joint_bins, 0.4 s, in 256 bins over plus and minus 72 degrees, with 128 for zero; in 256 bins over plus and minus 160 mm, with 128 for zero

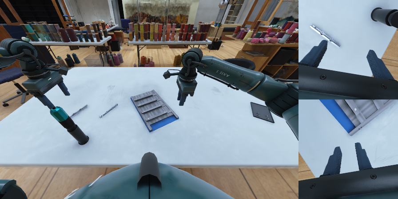R joints 83 36 -75 96 -95 102 -32, 480 -156 152, -1 0 -100, 100 0 -1, 30. L joints 120 68 -117 95 -79 91 -67, 447 405 188, -1 0 -100, -100 2 1, 84. Torso joints 316. Base. Head 0 42. Camera 113 0 490, 74 0 -67, 0 -100 0

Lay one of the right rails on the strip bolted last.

128 128 128 128 128 128 128 69 112 115 123 96 131 112 160 196 130 128 128 128 128 128
